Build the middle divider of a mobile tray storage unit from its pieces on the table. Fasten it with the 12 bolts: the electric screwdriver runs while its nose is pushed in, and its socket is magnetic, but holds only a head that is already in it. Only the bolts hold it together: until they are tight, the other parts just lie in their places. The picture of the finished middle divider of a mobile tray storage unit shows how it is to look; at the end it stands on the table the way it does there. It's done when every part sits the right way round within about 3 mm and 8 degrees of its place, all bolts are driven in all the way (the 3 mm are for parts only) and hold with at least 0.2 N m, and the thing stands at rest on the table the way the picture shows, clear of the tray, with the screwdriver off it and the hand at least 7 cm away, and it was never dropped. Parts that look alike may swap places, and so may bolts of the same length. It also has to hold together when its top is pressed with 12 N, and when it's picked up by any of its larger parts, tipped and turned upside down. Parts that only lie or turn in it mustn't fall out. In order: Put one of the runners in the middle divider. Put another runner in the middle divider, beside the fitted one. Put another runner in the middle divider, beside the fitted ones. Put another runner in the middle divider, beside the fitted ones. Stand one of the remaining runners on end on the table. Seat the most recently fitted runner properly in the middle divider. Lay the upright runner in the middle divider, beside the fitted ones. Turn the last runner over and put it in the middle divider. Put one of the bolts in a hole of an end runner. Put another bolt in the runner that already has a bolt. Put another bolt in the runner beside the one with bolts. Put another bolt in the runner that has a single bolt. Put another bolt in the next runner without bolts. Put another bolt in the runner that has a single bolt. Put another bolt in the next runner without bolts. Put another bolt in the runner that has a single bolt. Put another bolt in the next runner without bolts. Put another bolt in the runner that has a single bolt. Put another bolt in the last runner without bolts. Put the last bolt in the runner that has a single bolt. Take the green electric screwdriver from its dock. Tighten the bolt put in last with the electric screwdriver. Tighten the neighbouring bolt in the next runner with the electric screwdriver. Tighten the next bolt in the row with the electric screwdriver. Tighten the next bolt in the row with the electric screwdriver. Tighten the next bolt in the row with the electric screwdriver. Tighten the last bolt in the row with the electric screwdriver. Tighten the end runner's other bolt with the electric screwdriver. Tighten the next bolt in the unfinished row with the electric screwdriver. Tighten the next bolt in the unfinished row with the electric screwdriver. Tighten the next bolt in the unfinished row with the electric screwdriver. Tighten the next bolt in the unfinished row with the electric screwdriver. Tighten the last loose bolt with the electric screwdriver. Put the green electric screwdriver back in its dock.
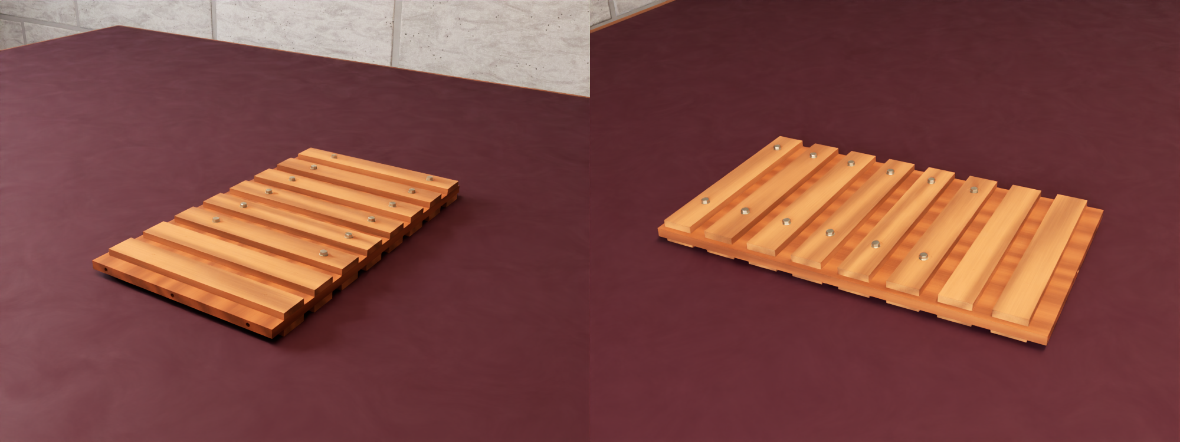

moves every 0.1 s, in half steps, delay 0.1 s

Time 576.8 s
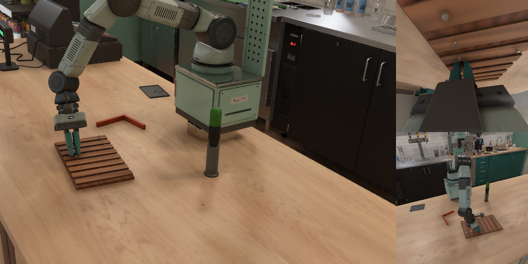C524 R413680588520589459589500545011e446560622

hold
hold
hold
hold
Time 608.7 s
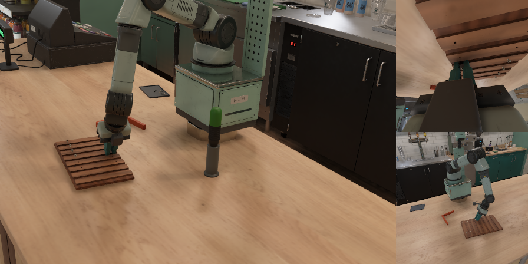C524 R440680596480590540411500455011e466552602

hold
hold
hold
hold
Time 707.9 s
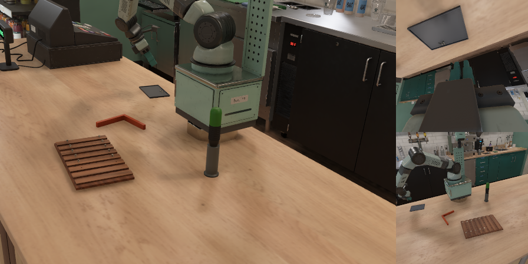C524 R459656772554583517470500595010e451550708

R494520466511502463500
R496534461510504466500
R498554457510502466500
R501564458510502469500
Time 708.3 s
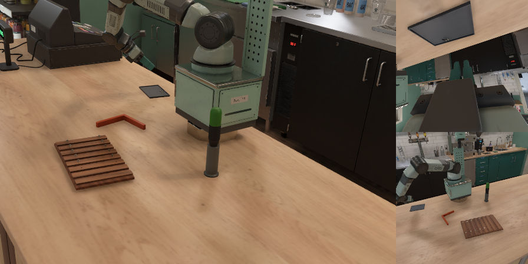C524 R458660766573565522471500596010e441564701

R499566463507502475500
R498556473504502484500
R499542482503502489500
R499524491501500495500
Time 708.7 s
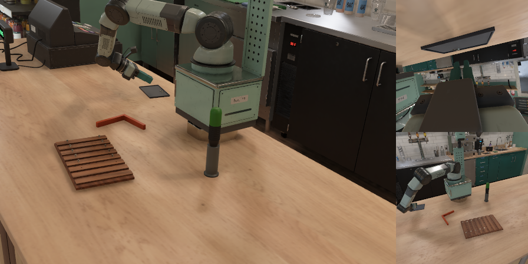C524 R458672759584550524473500596010e435583696

R499512498
hold
hold
hold
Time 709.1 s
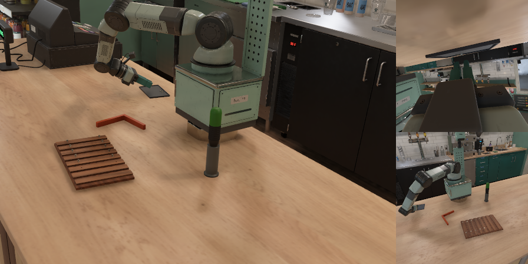C524 R458676758585547524473500596010e435587696

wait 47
R504502500
R511504503
R522504506
R531506510
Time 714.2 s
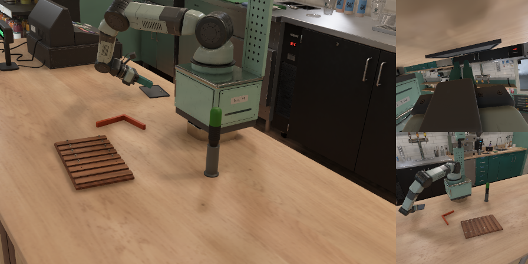C524 R459676758585547524473500596010e435587696

R538508510500502500500
R539510512
R537510511
R527512507
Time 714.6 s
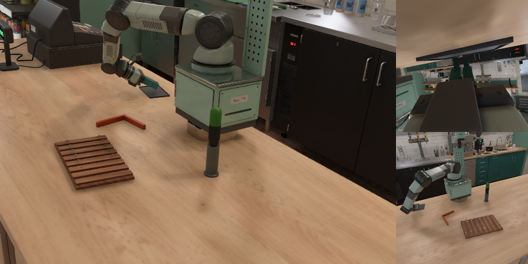C524 R466678760585547523474500596010e435586698

R516512504
R508512502
R504512502
hold
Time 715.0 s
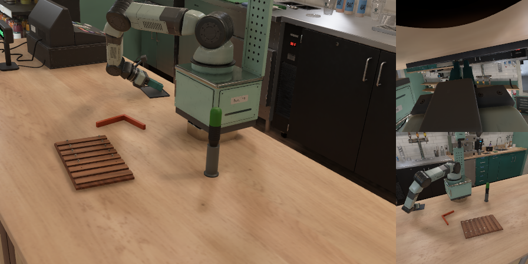C524 R470680761585547523474500596010e436588699

R501506502
hold
R502502499500500500490
hold
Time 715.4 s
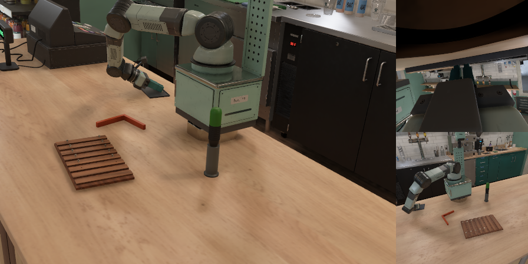C524 R470681761585547523474500596010e436589700

hold
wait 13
R500500500
R502494499
R501484497
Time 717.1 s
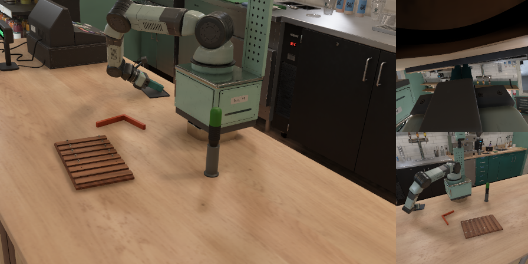C524 R471681761585547523474500596006e436589700

R499470491500500504500
R496458481498500508500
R494444466496502516500
R489432453492502523500
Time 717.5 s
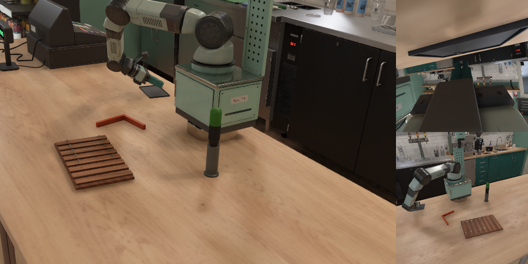C524 R470674759583551523473500596006e436582698

R483424438492502530500e519368461
R479420431491504533500
R478420430491504533500
R479420431491504533500
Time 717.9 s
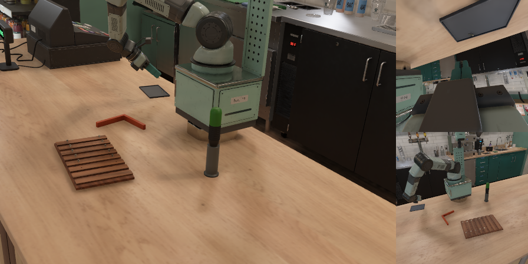C524 R467659746570569519475499597006e440556690

R477422428490504531500
R478422423493506527500
R479424420493508525500
R481426419494508522500
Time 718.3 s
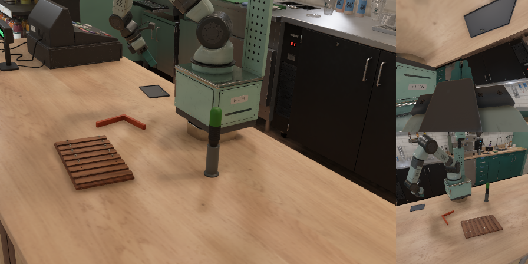C524 R462643731554583513478499598006e453531682

R480428414495508519500
R478438411495510519500
R477452405496512521500
R477468400496512521500
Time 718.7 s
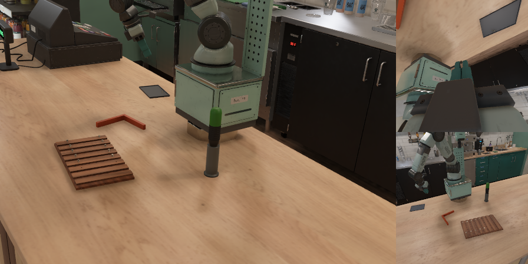C524 R458629713542591507484499599006e469514673

R475482394498514520500
R473492393498516520500
R472498392498518520500
R470500388498518520500
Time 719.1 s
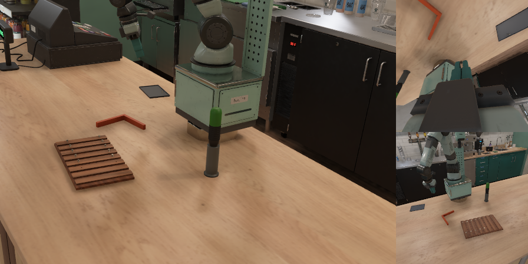C524 R453626691529596502495499600006e481507666

R471500390499520519500
R472498392499520519500
R472500389499522519500
R473502391501522518500
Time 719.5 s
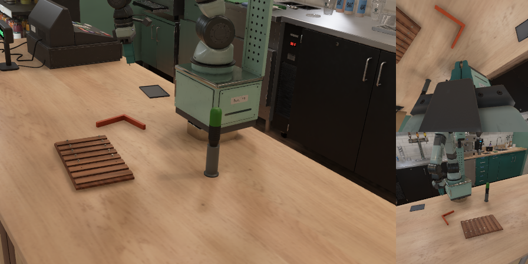C524 R447625668516599499509499600006e488504660

R475504390503524517500
R474504392503524517500
R472502389503526517500
R472500389502526515500
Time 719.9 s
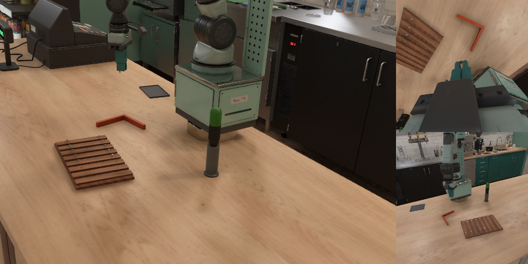C524 R442626646503600500526499597006e491504652

R474498392504528514500
R475500394504530514500
R474510392506530515500
R475524394505528513500
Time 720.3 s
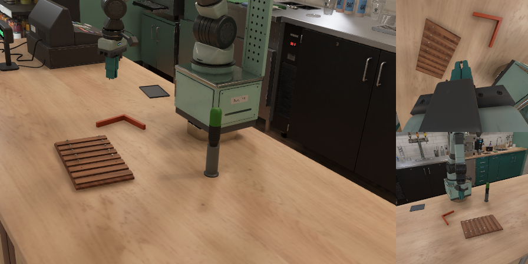C524 R436626623494600503545500589006e492506641

R477538405507528512500
R478550411506528510500
R483562415506528510500
R484568417506528510500
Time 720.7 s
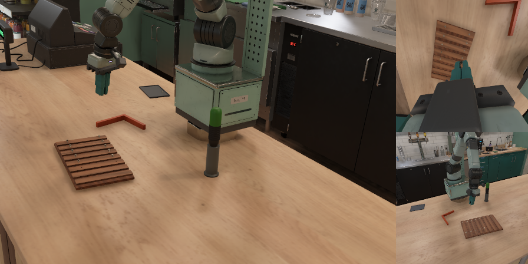C524 R432635603487599510562500579006e490515622

R484568421508526509500
R481572419507526508500
R480574422506528506500
R481576423506528506500
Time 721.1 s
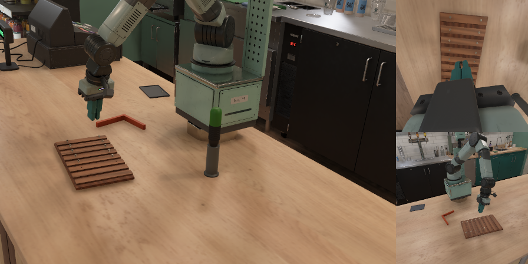C524 R428649587485597518576500565006e489531602

R483576427507526508500
R484572433506524506500
R490564443505520504500
R494552457504514502500
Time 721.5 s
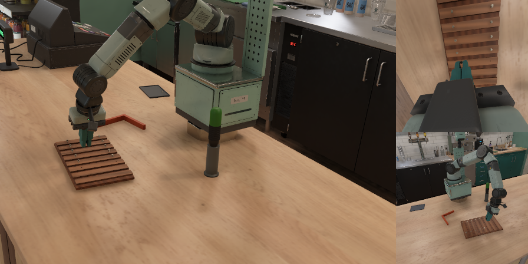C524 R425664572485595526587500550006e488553588

R498536473503508501500
R499520487500504500500
hold
R499502498
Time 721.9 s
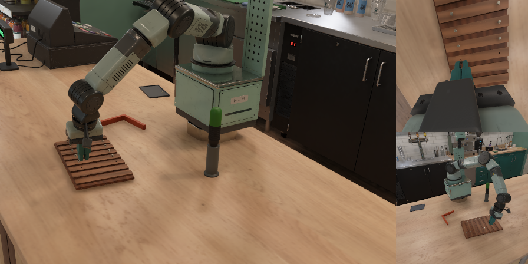C524 R425671567486595528589500545006e487564584

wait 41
R500502500
R498504501
R498510501
R498516501
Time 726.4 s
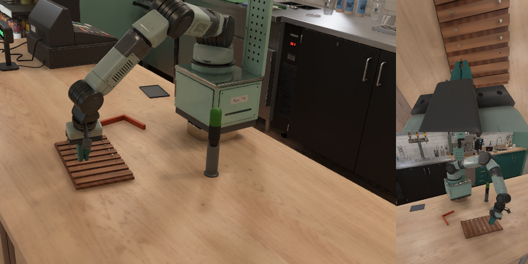C524 R424671567486595528589500545006e487564584

R499522498
R499524498
R499524498
R499520498
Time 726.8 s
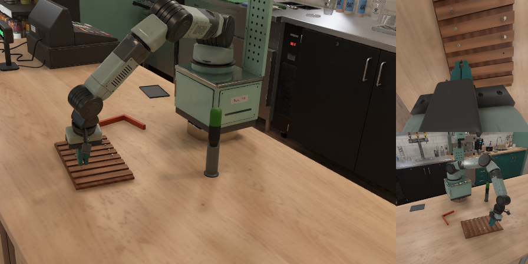C524 R424675567486595528589500545006e486567584

R499514498
R499508498
R500506500
R500504500
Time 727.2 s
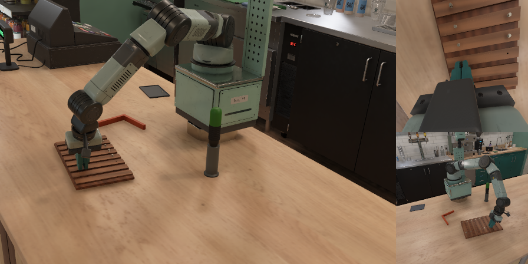C524 R424678567486595528589500545006e485570583

hold
R500502500
hold
hold
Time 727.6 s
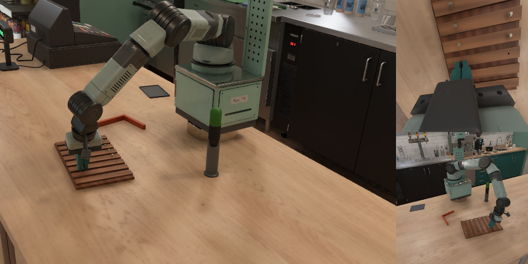C524 R424679567486595528589500545006e485570583

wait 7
R500502500501500502514
R500502500501500502505
hold
hold
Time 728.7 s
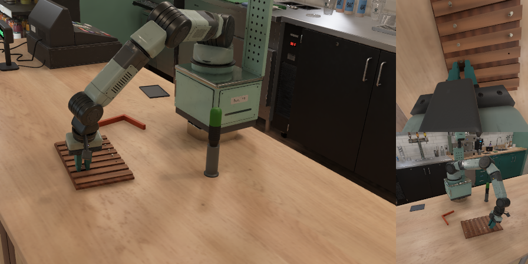C524 R424679567485595529589500545015e485571583

hold
hold
hold
hold
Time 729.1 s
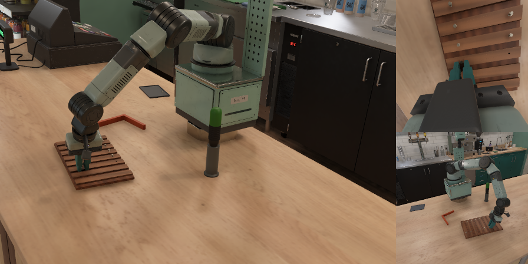C524 R424679567485595529589500545011e485571583

hold
hold
hold
hold
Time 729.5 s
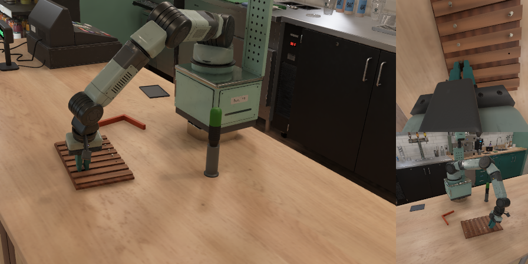C524 R424679567485595529589500545011e485571583

hold
hold
hold
hold
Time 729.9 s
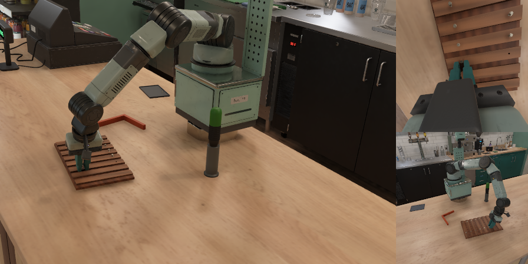C524 R424679567485595529589500545011e485571583

hold
hold
hold
hold
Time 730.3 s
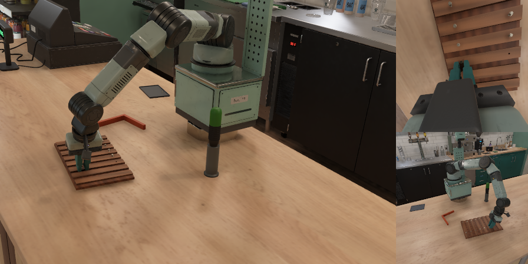C524 R424679567485595529589500545011e485571583

hold
hold
hold
hold
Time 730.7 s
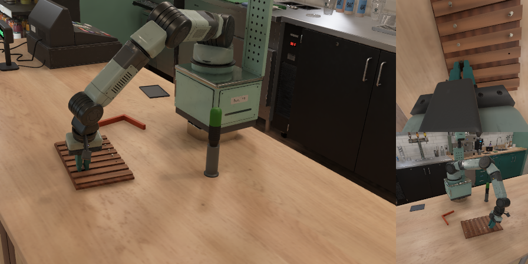C524 R424679567485595529589500545011e485571583

hold
hold
hold
hold
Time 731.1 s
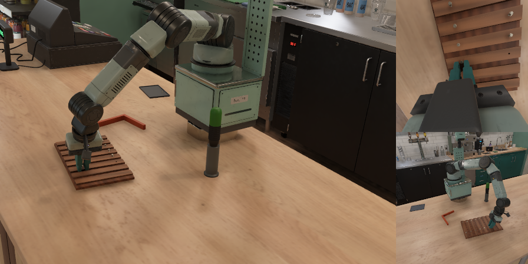C524 R424679567485595529589500545011e485571583

hold
hold
hold
hold
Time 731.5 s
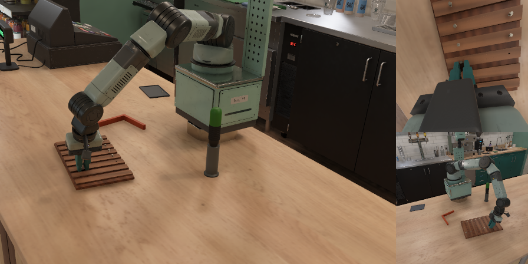C524 R424679567485595529589500545011e485571583

hold
hold
hold
hold
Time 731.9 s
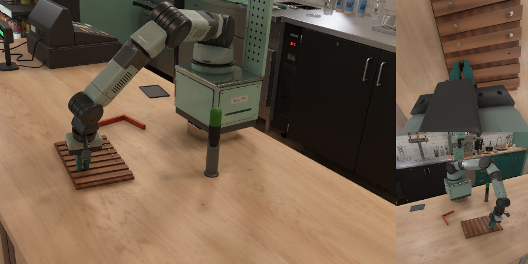C524 R424679567485595529589500545011e485571583

hold
hold
hold
hold
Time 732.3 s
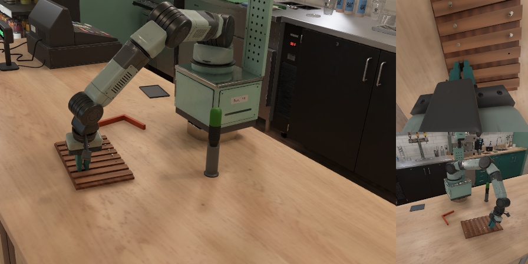C524 R424679567485595529589500545011e485571583

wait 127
R500496500
R500490500
R500484504499500498500
R503478512499502498500
R507476528496504498500
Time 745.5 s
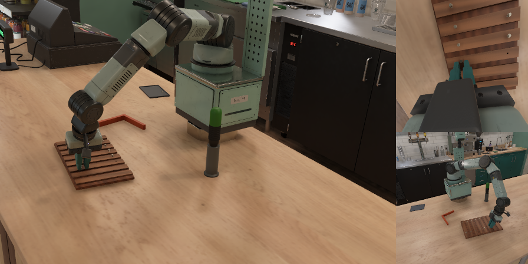C524 R424678567486595528589500545011e485569583

R514478548491504496500
R518484571487506494500
R525494587484508493500
R529502601483508491500
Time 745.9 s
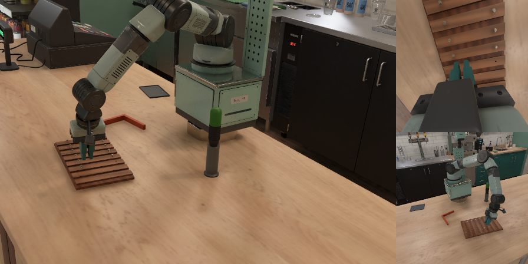C524 R426673576489597523591500542011e484558587

R528506608482510492500
R526504608482510492500
R526502605482508492500
R528500604482508492500
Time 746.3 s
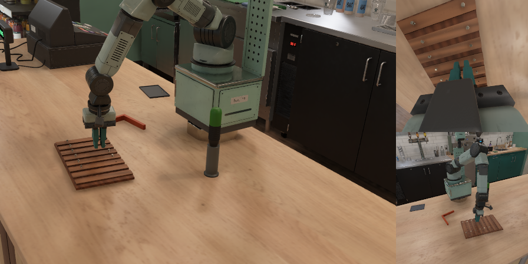C524 R432674598495599511593501536011e474545601

R530498603482510492500
R528498604482510492500
R526498608482510492500
R525498615480510493500
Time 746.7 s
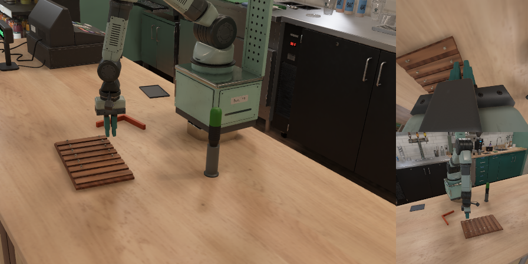C524 R438674619500600498595500530011e458536626

R524496609480508493500
R525496610480510493500
R524498604481510495500
R526498608479510496500
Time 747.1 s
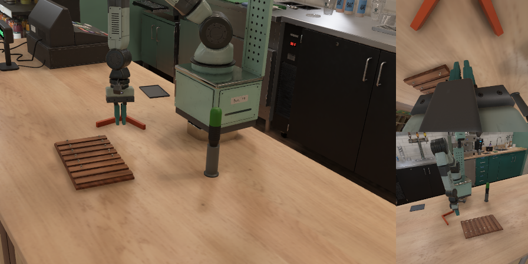C524 R443673641504599484597500524011e448535664

R526500608479510496500
R528500608479510496503
R528500608481510495500
R526498608481510495500
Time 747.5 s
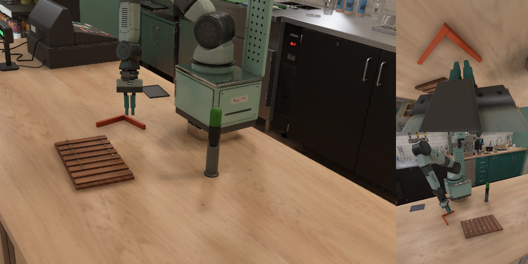C524 R448673663505595470598500518011e454538701

R524498609479510496496
R525500606480508498500
R526502608480508498500
R526502605480510498500
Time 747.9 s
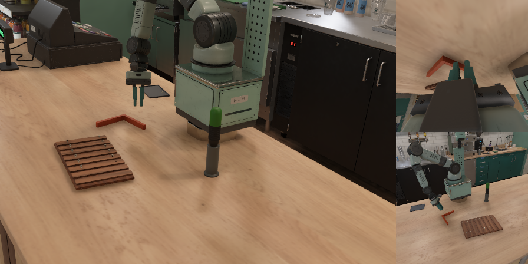C524 R453673685505590456599500511012e471542725

R526498605480510498500e580528567
R526496608480510498500
R525498610481508499500
R522500605481508499500
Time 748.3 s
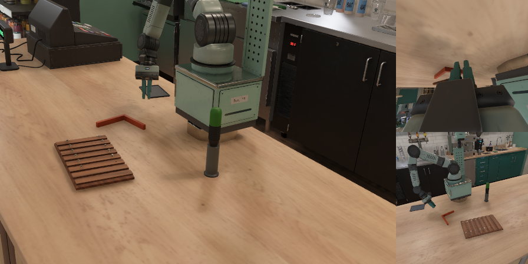C524 R459672707502582443600500504010e487548739

R521498604481510499500
R519498600479510500500
R521502604479510500500e540564537
R522504605479508500500
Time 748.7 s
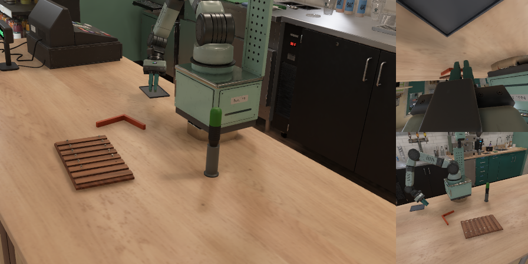C524 R463672729498574432600500498010e497557747

R523504607479508500500
R521504604480508502500
R522508605480510502500
R520510595482508501500
